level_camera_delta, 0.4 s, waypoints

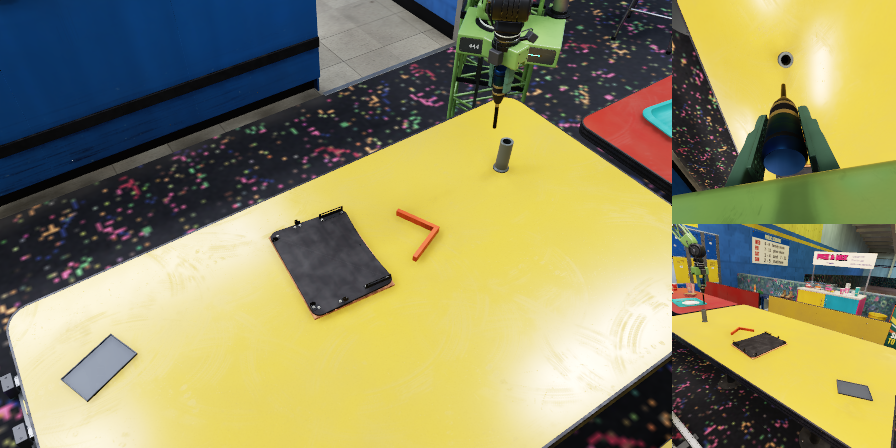R 412 910 1324, 5 100 -1, 63 -4 -77, 36. Base. Camera 1971, -2 73 68, 100 3 0

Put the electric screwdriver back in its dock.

R559527512501494506490 B500500500
